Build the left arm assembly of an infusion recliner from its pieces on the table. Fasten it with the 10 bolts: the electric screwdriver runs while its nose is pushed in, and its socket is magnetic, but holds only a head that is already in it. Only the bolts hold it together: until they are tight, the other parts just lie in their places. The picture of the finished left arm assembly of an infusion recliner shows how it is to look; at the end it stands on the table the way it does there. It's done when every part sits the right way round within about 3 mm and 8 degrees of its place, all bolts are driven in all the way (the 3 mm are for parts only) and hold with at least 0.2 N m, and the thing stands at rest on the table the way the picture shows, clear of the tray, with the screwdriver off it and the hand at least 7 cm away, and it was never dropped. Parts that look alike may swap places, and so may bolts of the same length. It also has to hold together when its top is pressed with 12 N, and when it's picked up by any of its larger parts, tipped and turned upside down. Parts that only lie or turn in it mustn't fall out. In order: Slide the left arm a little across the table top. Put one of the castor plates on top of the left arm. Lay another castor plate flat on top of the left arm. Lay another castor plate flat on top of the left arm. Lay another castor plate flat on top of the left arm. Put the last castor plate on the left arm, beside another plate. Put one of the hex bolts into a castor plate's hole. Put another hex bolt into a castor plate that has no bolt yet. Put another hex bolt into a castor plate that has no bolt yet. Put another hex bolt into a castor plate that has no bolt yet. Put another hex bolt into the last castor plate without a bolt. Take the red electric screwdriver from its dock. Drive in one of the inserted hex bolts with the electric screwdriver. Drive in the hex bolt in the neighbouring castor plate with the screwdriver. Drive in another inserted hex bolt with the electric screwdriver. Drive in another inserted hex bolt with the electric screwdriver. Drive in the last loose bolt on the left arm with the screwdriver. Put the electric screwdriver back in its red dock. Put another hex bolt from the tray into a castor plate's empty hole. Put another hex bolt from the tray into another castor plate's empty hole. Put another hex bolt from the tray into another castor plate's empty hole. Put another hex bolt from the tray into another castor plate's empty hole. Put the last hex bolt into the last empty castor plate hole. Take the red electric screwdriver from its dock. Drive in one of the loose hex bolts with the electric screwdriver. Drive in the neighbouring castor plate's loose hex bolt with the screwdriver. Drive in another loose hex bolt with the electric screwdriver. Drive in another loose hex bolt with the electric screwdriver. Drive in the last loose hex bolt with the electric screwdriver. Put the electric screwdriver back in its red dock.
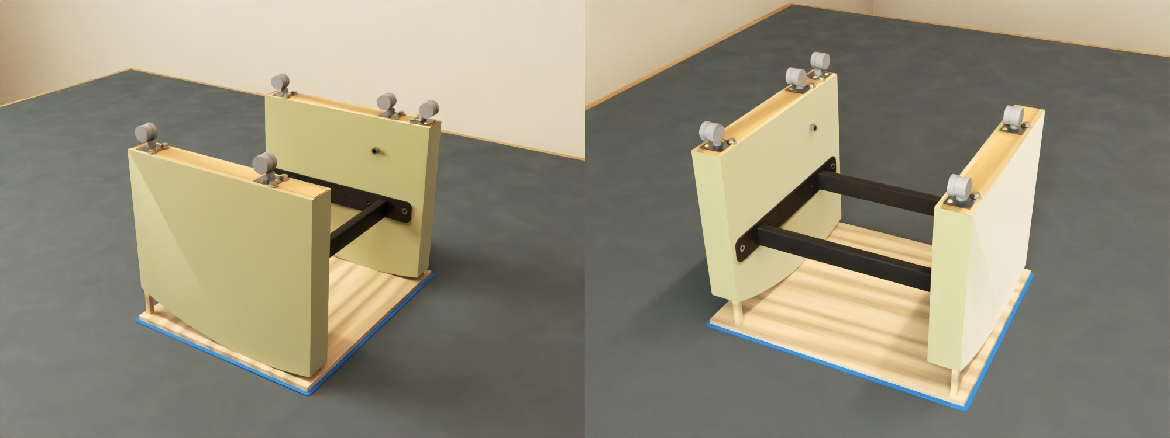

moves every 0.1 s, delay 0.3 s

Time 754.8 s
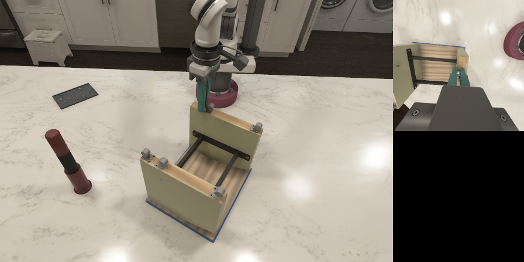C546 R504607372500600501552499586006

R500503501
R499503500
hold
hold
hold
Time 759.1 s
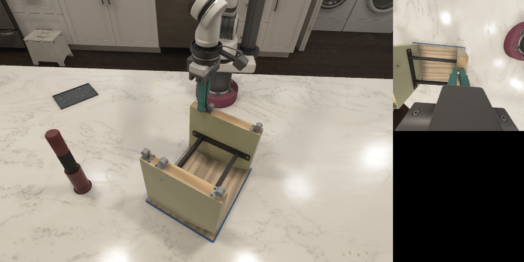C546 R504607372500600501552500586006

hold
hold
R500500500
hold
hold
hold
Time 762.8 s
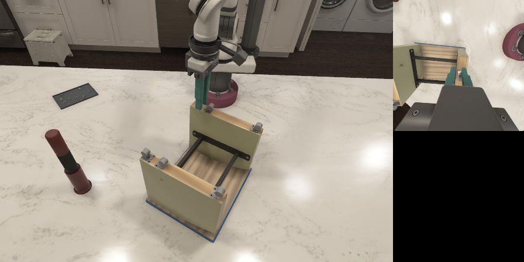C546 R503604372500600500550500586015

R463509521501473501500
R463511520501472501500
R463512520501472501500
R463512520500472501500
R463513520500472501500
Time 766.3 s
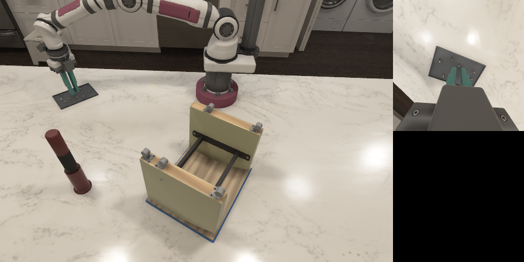C546 R384647438501600500445501417011

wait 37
R500501500
R499503500
R499506500500501500500
R500510500
R500511500
R500509501
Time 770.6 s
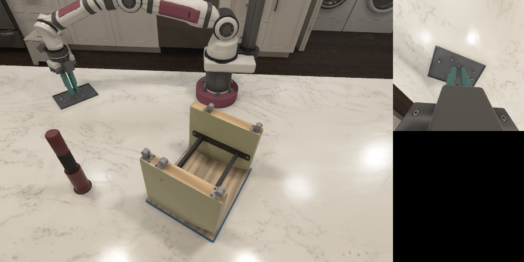C546 R384648438501600500444501417011

R500506501
R500503500
hold
R500501500
R500502500
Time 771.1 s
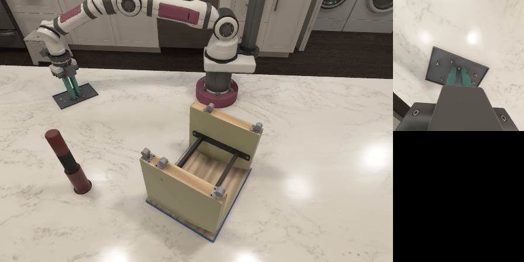C546 R384652439501600500444501417011

hold
R500501500
R500500500500500500489
hold
hold
hold
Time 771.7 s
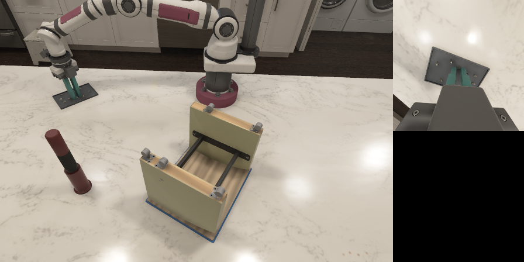C546 R384653438501600500444501417011

hold
hold
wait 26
R501497499500501500500
R501491499
R505485495498504499500
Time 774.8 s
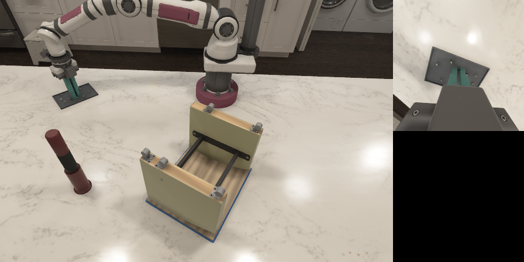C546 R384653438501600500444501417006

R512479487495509497500
R521477478492514495500
R530477470489519492500
R535477466488522489500
R536477464488523488500
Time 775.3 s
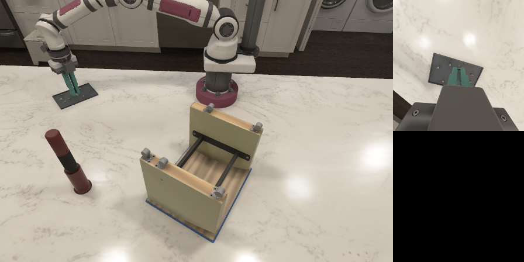C546 R387646434502600495436498423006

R537478464488524486500
R538478464489524484500
R538478464491523482500
R537479465492523482500
R536479465493523481500
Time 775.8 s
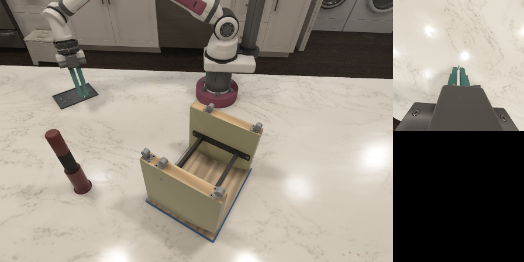C546 R405634416514595471410500457006

R533479464494522479500
R532479464495522478500
R533480463496522477500
R533481464497522477500
R532481464498521476500
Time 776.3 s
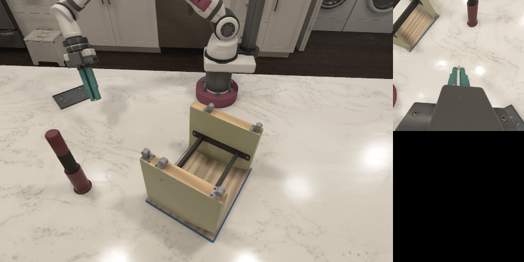C546 R424623397527583452404529495006

R532480464500520475500
R532478464501520474500
R533478465501519474500
R535481466501519474500
R535484466503518473500
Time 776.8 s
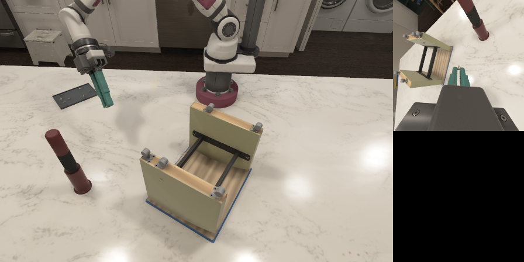C546 R441612377537568437429565529006

R534483466504518472500
R532483466504517472500
R531484466504517472500
R531486467505516472500
R531486468506516472500
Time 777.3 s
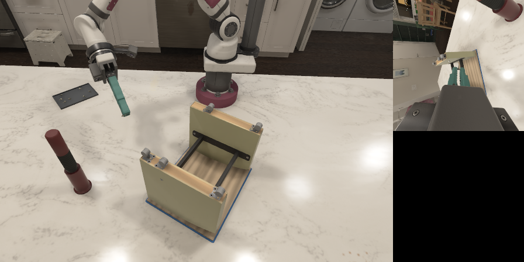C546 R459602359542553426481585549006

R531487469507516471500
R532488469508515471500
R534490468508515471500
R535492467508515470500
R534495467508515470500
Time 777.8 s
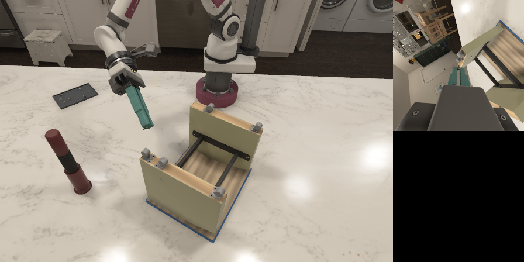C546 R475595341543539419539573556006

R532498469508514470500
R530504471509514471500
R529510471509513472500
R524516476507511477500
R516521483505507485500
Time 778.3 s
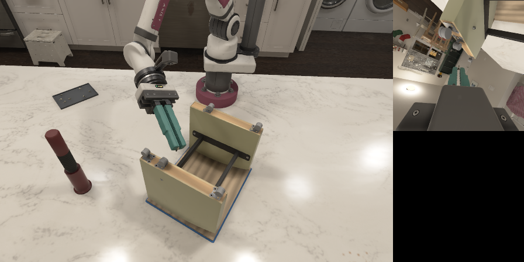C546 R493592324539530413582531547006

R508521490503504492500
R503516495501502496500
R501510498
hold
hold
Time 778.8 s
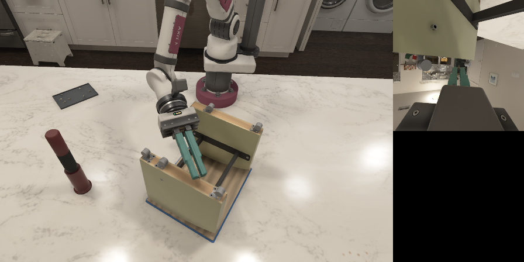C546 R502602314535527410593500537006

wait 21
R500501500500500501500
R500502500499500503500
R500502500499500504500
R499502500498500504500
R499502500498500504500
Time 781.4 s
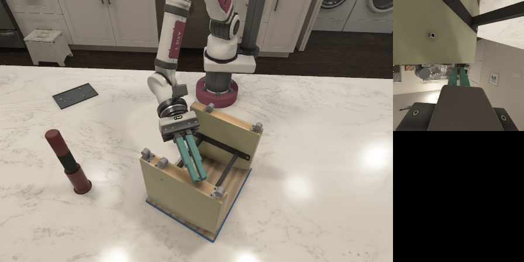C546 R502603314535527410593500536006

R500502501499500503500
hold
hold
hold
R500501500
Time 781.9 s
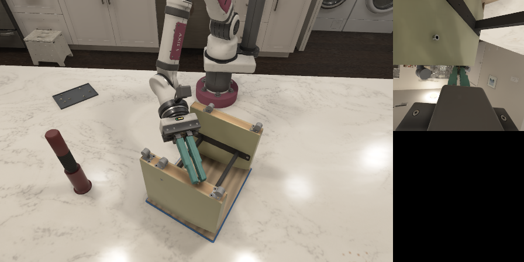C546 R501604314533527410593508536006

R500501500500500500514
hold
hold
hold
hold
R501500500503497501500
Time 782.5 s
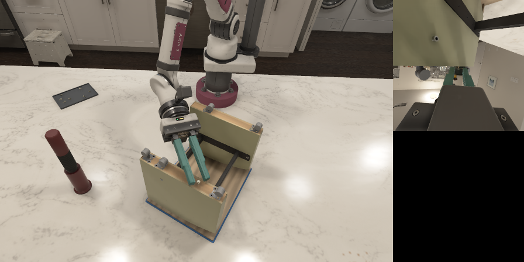C546 R502605314533527410593508536020

R501500500507494503500
R501500501511490505500
R501500502514488507500
R500499502516486509500
R499499502516485510500
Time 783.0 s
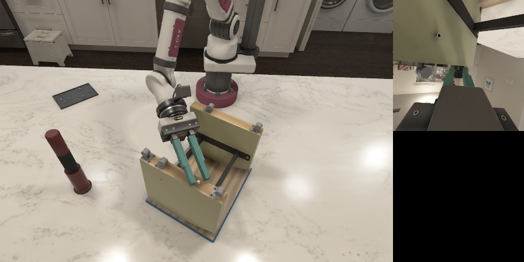C546 R502605314538534414590507543020

R498499502516485511500
R498499502516485513500
R498499502516484514500
R498499502516484516500
R497499502515483518500
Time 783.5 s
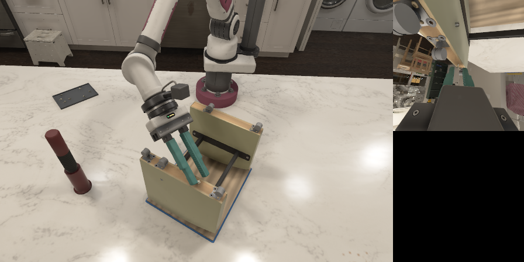C546 R502604315549563440574506567020

R497499501514482519500
R497499500513481520500
R498499500511481522500
R498500499509481524500
R498500498508480524500
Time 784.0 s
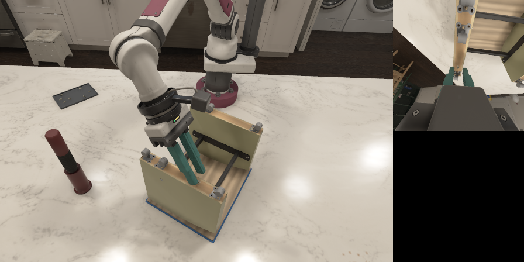C546 R501603315538589476548503588020

R499499498507481523500
R500499498505484521500
R501500499502487516500
R500500500501491511500
R500500500500495506500
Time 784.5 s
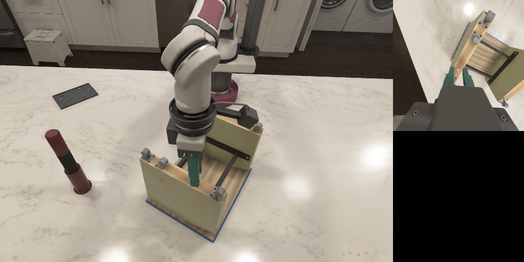C546 R500603315502600499514501599020

hold
hold
hold
hold
hold
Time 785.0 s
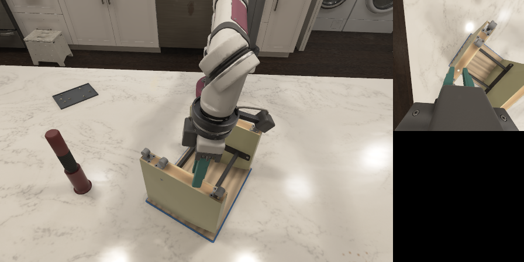C546 R500603315488599499502501600020

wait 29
R499501500
R499502499
R500504499
R500507500
R500507500
R500504500
R500503500
R500502500
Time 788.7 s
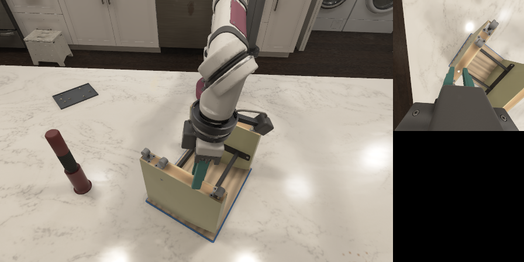C546 R500605315488599500502501600020

hold
hold
hold
hold
hold
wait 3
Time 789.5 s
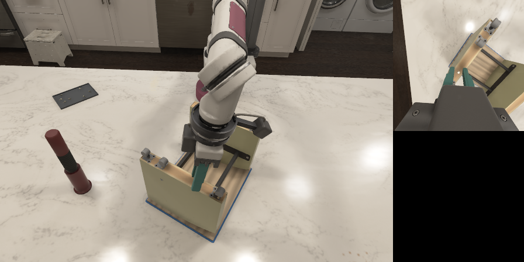C546 R500606315488599499502501600020

R500500500500500500480
hold
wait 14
R501498500
R502493499500498500500
R506490496500492500500
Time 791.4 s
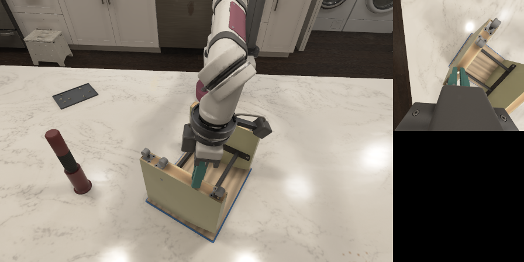C546 R500606315488599499502501600006

R512491490501482500500
R515495486501476500500
R514499486500477500500
R510504489499483500500
R504508494499491500500
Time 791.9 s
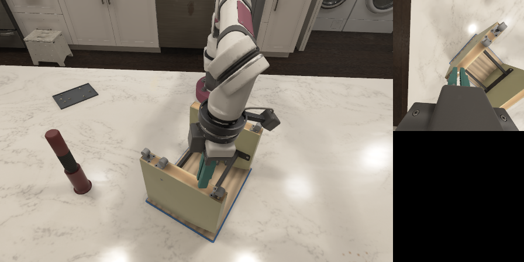C546 R503603312488599498484500599006

R499508498
hold
hold
hold
hold
